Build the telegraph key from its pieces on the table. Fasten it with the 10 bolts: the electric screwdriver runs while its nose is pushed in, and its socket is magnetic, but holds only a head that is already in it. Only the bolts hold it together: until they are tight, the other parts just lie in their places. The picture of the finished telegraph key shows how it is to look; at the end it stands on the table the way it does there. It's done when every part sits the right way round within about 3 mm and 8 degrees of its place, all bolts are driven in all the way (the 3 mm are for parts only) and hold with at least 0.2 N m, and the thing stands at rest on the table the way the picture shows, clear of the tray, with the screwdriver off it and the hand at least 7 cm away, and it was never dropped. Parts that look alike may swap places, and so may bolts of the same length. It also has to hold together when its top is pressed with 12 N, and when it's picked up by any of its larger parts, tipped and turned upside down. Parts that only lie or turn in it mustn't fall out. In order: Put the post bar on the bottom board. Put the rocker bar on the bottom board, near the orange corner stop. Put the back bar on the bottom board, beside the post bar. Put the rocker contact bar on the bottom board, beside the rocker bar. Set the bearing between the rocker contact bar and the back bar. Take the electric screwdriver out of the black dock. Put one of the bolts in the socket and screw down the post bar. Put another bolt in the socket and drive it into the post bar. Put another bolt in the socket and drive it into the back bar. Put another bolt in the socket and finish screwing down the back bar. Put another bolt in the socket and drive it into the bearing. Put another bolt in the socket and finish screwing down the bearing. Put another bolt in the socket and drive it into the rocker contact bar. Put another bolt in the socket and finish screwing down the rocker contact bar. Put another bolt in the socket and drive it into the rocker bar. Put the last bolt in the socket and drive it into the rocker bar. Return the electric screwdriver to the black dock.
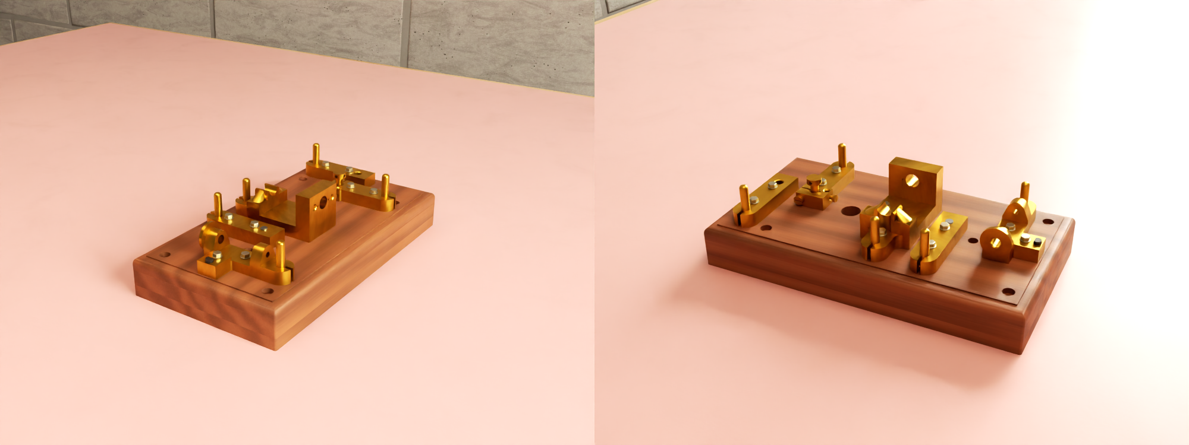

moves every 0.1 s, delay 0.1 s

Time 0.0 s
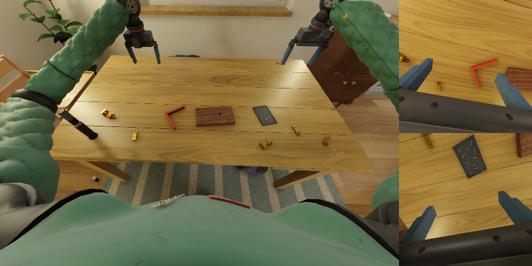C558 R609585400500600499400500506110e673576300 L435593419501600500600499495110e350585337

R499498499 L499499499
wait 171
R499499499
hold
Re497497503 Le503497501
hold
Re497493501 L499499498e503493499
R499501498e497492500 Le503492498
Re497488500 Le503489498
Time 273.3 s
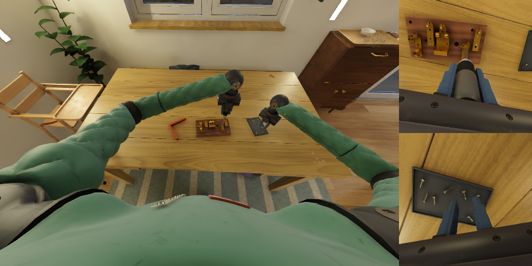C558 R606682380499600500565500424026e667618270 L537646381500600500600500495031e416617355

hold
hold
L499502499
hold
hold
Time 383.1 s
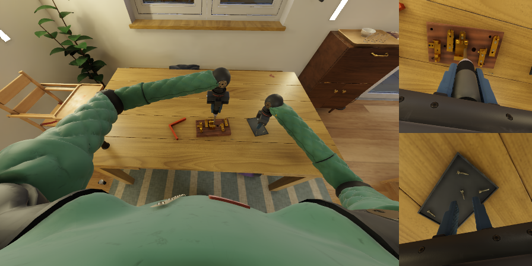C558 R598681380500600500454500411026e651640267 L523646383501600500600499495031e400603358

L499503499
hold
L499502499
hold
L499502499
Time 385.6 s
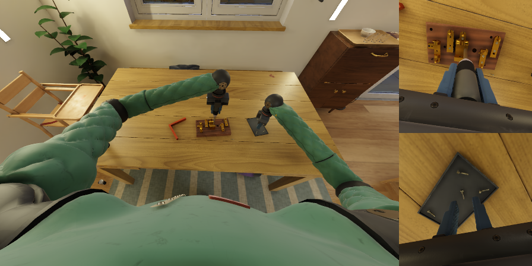C558 R598681381500600500454500411026e651640267 L523647383501600501600499495031e402612354

hold
hold
hold
hold
hold
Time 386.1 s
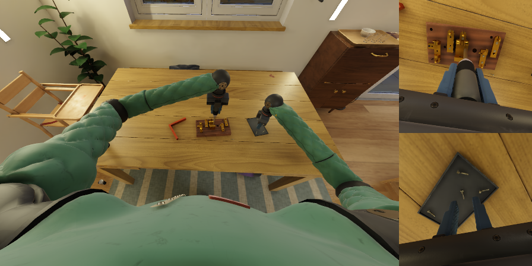C558 R598681381500600500454500411026e651640267 L523647383500600501600500495031e402612355

hold
hold
hold
hold
hold
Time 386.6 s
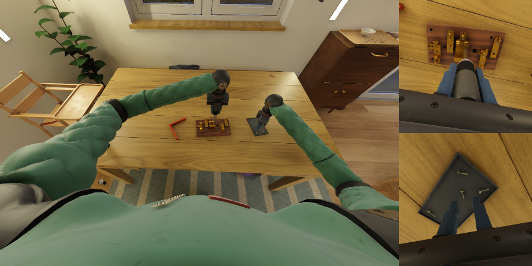C558 R598681381500600500454500411026e651640267 L523647383500600501600500495031e402612354

hold
hold
hold
hold
R499498499500500500484
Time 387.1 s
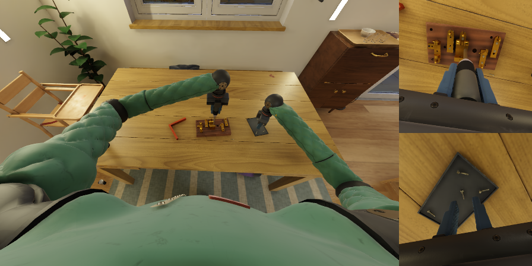C558 R598681381500600500454500411026e651640267 L523647383500600501600500495031e402612354

R500500500
R500503500
R500505500500501500500
R500504500
R500504501500501500500
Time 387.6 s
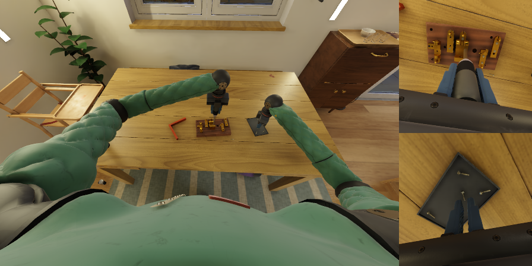C558 R598683381500600500453500412009e650640267 L523647383500600501600500495031e402612354

R500504501500501500500
R500504500
R499504499
R499504499
R499504499
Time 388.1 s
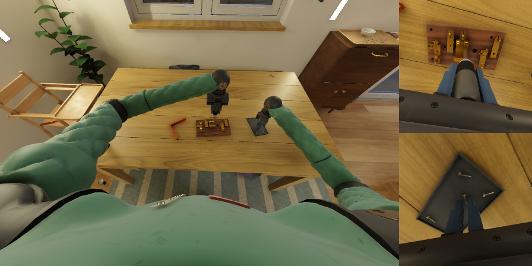C558 R599686381500600500452500412009e649641267 L523647383500600501600500495031e402612354

R499503499
R499503500
R499502500
R499501499
R499498499
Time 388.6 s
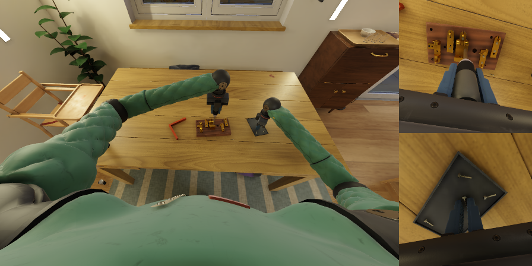C558 R599688382500600500452500412009e649642267 L523647383500600501600500495031e402612355

hold
hold
hold
hold
hold
